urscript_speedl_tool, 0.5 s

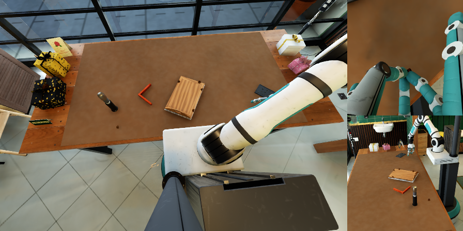R 616 765 365, 0 100 0, -27 0 -96, 1, tips 0 -7 143, 99 -32 141, 7 6 144, -6 7 144, -89 -29 145. Base. Camera 837, 0 92 38, 100 0 0

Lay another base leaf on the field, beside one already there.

speedl(in_tool([-0.094, -0.013, -0.022, 0.01, 0.01, -1.29]), a=5)
rq_move(255)
set_thumb([0.000, 0.000, 0.000])
set_index([0.000, 0.000, 0.000])
set_middle([0.000, 0.000, 0.000])
set_ring([0.000, 0.000, 0.000])
set_little([0.000, 0.000, 0.000])
set_base([0.000, 0.000, 0.000])
